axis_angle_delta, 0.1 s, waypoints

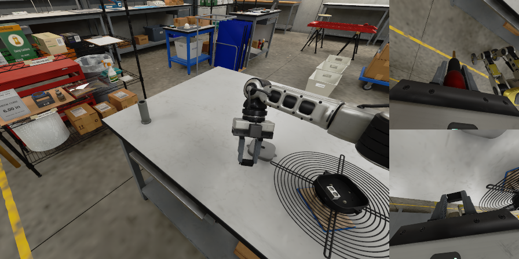R 470 -164 843, -46 7 -88, -12 -99 -2, 33. L 391 442 1044, 1 0 -100, -43 -90 0, 35. Base. Head 0 40. Camera 125 0 1248, 77 0 -64, 0 -100 0

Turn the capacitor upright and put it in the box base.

right position: -1.6 -2.4 2.5; rotation: 0.25 -0.62 0.74 8.1; gripper: 2.6
left position: 0.0 0.0 0.1; rotation: 0.87 -0.50 -0.03 0.1; gripper: 2.5
base: 0.0 0.0 0.0
head: -1.0 0.0
